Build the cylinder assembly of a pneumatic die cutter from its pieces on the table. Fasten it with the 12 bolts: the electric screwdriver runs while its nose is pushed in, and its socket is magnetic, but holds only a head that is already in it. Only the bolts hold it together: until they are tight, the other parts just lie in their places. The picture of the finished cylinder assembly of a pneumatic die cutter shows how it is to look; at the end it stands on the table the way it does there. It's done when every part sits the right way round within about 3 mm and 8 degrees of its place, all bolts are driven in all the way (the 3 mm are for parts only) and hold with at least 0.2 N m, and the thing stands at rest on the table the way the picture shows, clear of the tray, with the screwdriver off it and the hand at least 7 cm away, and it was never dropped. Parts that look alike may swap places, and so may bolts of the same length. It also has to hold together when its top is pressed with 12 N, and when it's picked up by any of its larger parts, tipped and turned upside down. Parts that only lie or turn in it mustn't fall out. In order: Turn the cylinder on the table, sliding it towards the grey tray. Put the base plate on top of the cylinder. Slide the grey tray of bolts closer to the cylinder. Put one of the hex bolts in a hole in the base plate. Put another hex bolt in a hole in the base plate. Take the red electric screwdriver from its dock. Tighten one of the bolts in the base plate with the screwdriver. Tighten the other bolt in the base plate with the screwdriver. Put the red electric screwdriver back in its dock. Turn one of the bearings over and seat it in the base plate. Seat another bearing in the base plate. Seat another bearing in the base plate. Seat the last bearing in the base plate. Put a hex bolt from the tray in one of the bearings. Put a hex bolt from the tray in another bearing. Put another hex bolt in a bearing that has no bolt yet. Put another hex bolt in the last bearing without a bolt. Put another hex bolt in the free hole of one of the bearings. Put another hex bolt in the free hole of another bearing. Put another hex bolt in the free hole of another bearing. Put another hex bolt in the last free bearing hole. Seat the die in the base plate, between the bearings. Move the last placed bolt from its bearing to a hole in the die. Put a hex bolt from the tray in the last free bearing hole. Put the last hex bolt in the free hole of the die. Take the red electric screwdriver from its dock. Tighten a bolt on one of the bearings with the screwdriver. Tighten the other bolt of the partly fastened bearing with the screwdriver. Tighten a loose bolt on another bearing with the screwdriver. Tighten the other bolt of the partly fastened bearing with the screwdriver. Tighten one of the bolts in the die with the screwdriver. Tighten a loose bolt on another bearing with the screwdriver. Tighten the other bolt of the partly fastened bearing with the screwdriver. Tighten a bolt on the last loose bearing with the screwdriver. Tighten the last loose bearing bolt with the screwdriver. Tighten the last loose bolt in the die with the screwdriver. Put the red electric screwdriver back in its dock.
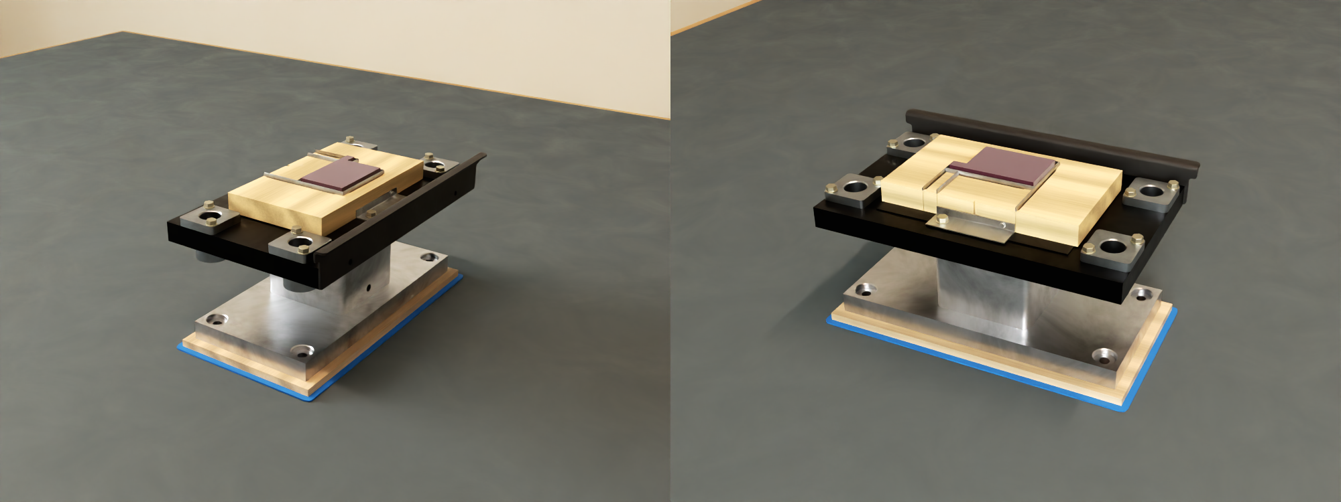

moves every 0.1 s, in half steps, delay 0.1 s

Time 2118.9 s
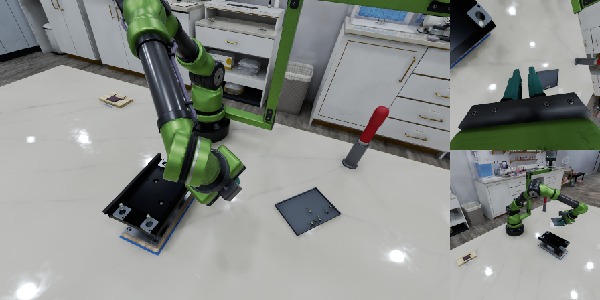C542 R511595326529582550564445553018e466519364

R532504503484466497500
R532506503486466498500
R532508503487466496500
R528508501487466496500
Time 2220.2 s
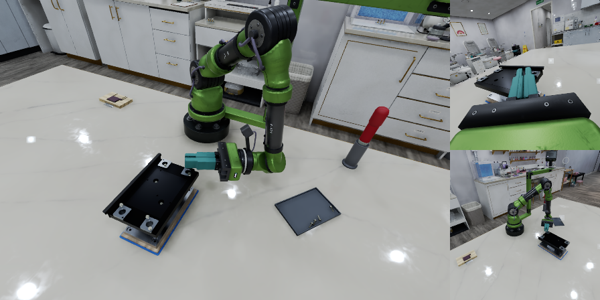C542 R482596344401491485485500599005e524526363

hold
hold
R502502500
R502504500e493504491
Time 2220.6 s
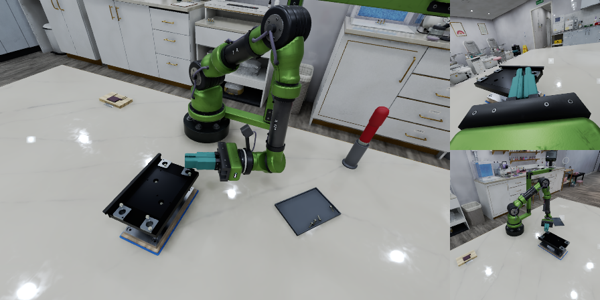C542 R482596344401491485485500599005e532526369

R500506498
R498506498e490506486
R498506498
R500506498e490504488
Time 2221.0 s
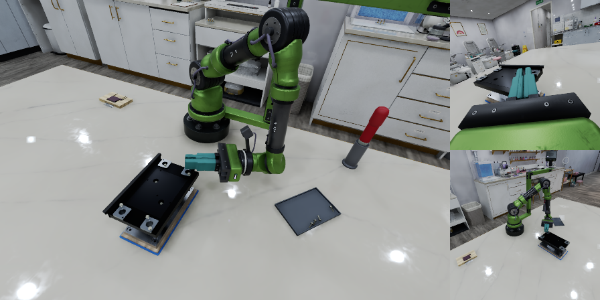C542 R482597344401491485485500599005e531527367

R500504500
R500500500e503498505
hold
hold
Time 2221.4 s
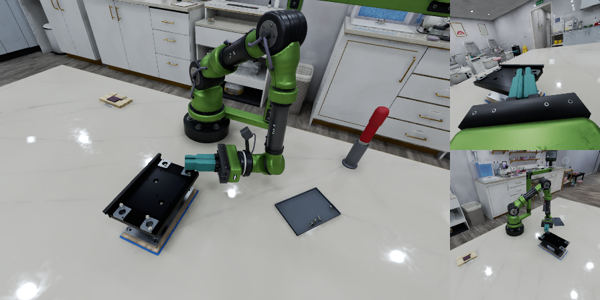C542 R482598344402491485485500599005e530527366

hold
hold
hold
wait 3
R500500500500500500514
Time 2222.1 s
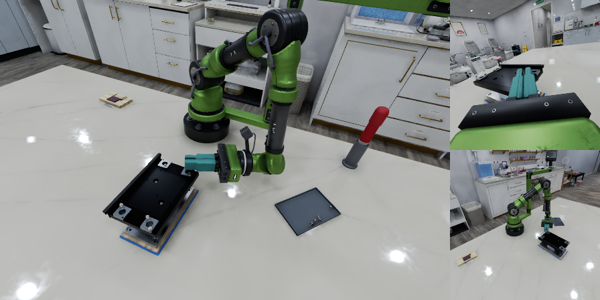C542 R482598344401491485485500599005e530527366

R500500498500500500507
hold
hold
hold
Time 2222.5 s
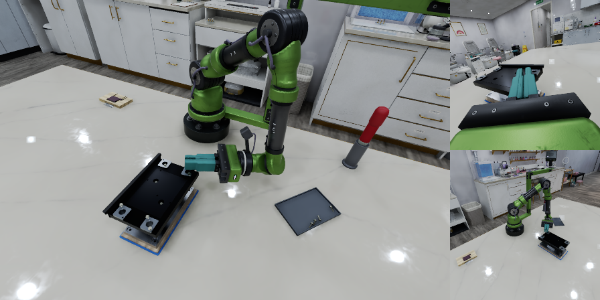C542 R482598344401491485485500599010e530527366

hold
hold
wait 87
R510484500e491486505
R522464500e480472511
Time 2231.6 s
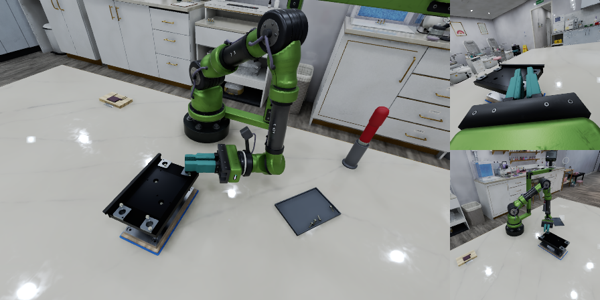C542 R482598344401491485485500599012e530527366

R536464502501508492500e472466511
R550478504501516482500e469472505
R554496503500522476500
R553510501500524474505
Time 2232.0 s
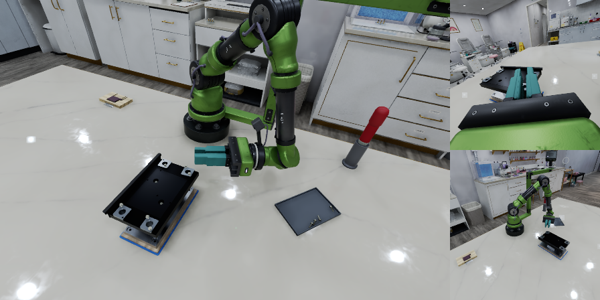C542 R490592344400498491491500600012e525521368

R551516501498524473500
R551518501498524473500
R551518501497526473500
R552518503497526473500e486506485
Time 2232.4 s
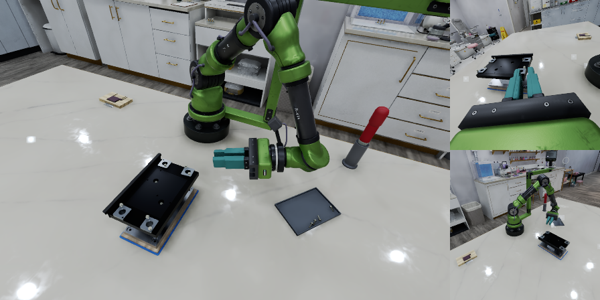C542 R501594345402518509509501600017e523520367

R553518501495524473500
R553516501493524472500
R553516501491524472500
R553518499491524472500
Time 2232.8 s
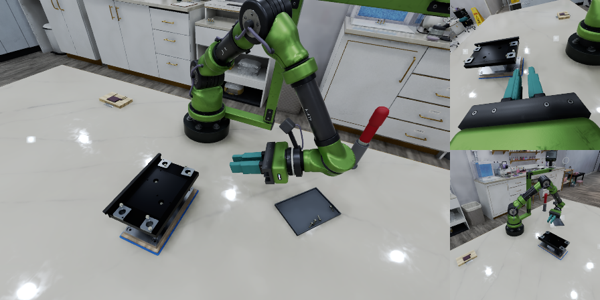C542 R513598345411539526528501596017e520522365

R553518497490526474500
R554514495488526476500
R556512495486524475500
R558512496486524475500
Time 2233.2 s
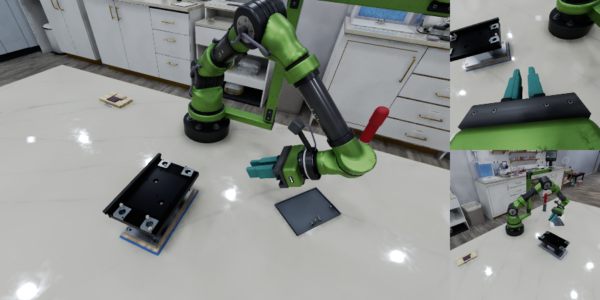C542 R523601345425555537544501590017e518523362

R558514494486524475500
R558514492484524477500
R558514494481526479500e485502491
R560514494481526479500
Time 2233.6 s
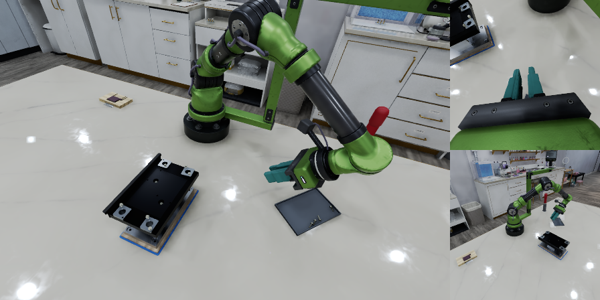C542 R536604343443571542560501580017e516523361

R560514494481524479500
R558512492479524480500
R556512491477526482500
R556512491477526482500
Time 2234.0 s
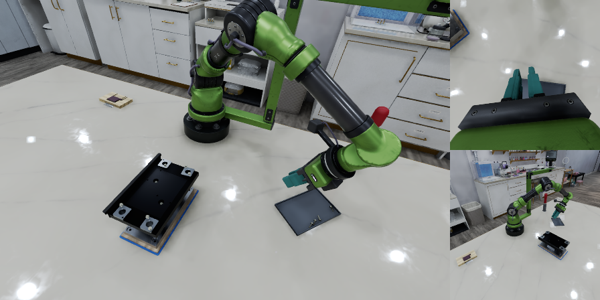C542 R551607342466586538576501566017e514523360

R556512491477524482500
R556510491476524484500
R556510491476524486500
R555510489476526488500
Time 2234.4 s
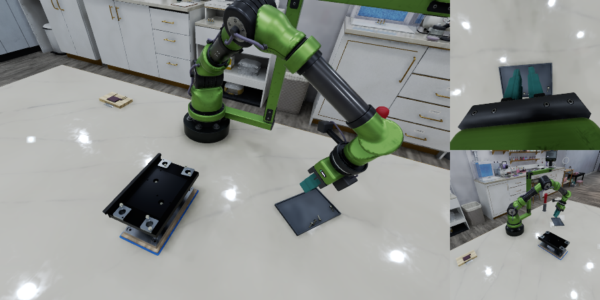C542 R563610340483595527587501550017e514521362

R553512489474526487500
R552512491473524489500
R548518492477522490500
R538526490481518493500
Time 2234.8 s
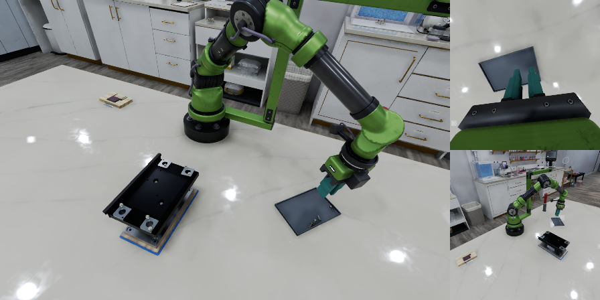C542 R575613337495599510595501533017e517520365

R522530492487512496500
R507526495
R500518498
R500510498
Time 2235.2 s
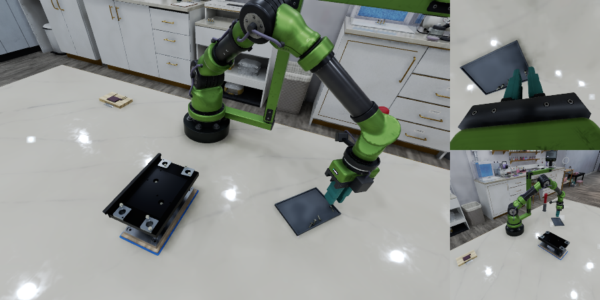C542 R580618336499600500597501524017e521521365

hold
hold
R500500500
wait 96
R500502498
R500506488500502498500
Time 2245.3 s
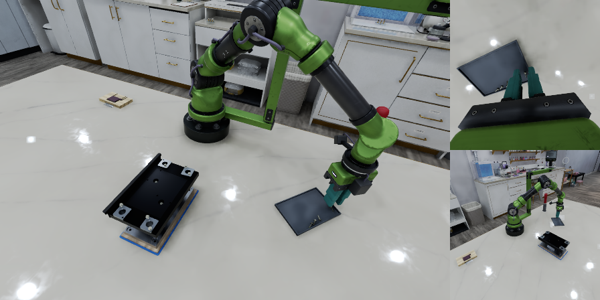C542 R580620336499600500597501524017e521522365

R500510478
R499512480
R498512489
R499510496
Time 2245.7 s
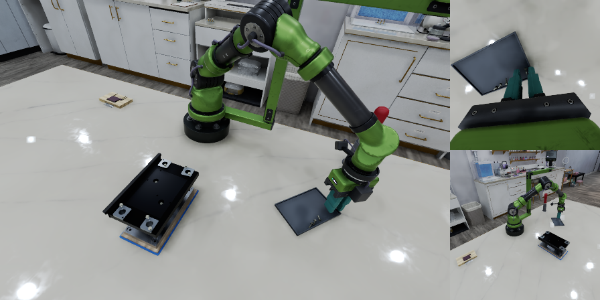C542 R580622332500600501597500523017e521524363

R500506498
hold
R500502500
R498502500500490500500
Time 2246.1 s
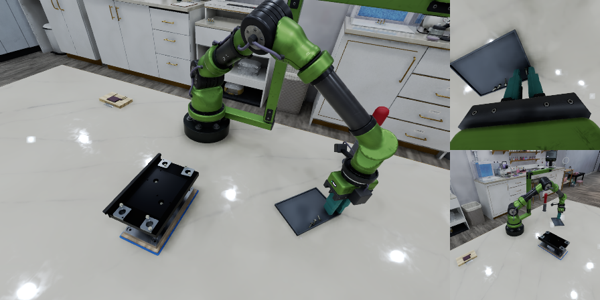C542 R580623332500600501597500523017e522525362

R498502500500478500500e491504492
R498500500500474500500
R498500500500474500500
R496500499500474500500
